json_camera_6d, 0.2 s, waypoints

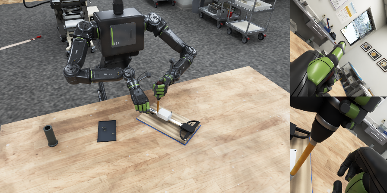R 1 88 1205, 15 91 40, 41 31 -86, 2, tips 18 34 106, 18 60 108, 7 44 74, -10 40 66, -21 39 59. L 16 -48 1129, -92 15 -36, -38 -50 78, 0, tips 66 -95 79, 21 -39 75, 5 -32 67, -11 -31 66, -29 -45 75. Base. Camera 907, 1 -79 -62
{"right": {"position": [0.001, 0.088, 1.205], "rotation": [0.901, -0.291, 0.321, 0.406, 0.309, -0.860], "gripper": 0.002, "thumb": [0.018, 0.034, 0.106], "index": [0.018, 0.060, 0.108], "middle": [0.007, 0.044, 0.074], "ring": [-0.010, 0.040, 0.066], "little": [-0.021, 0.039, 0.059]}, "left": {"position": [0.016, -0.048, 1.129], "rotation": [0.065, -0.853, -0.518, -0.380, -0.501, 0.777], "gripper": 0.000, "thumb": [0.066, -0.095, 0.079], "index": [0.021, -0.039, 0.075], "middle": [0.005, -0.032, 0.067], "ring": [-0.011, -0.031, 0.066], "little": [-0.029, -0.045, 0.075]}, "base": [0.000, 0.000, 0.000]}

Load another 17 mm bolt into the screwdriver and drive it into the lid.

{"right": {"position": [0.001, 0.088, 1.205], "rotation": [0.901, -0.291, 0.321, 0.406, 0.309, -0.860], "gripper": 0.001, "thumb": [0.018, 0.035, 0.106], "index": [0.018, 0.059, 0.108], "middle": [0.006, 0.043, 0.074], "ring": [-0.010, 0.040, 0.066], "little": [-0.021, 0.039, 0.059]}, "left": {"position": [0.017, -0.044, 1.133], "rotation": [0.069, -0.852, -0.518, -0.380, -0.503, 0.776], "gripper": 0.000, "thumb": [0.064, -0.096, 0.080], "index": [0.022, -0.040, 0.073], "middle": [0.005, -0.034, 0.062], "ring": [-0.011, -0.032, 0.062], "little": [-0.029, -0.045, 0.074]}, "base": [0.000, 0.000, 0.000]}
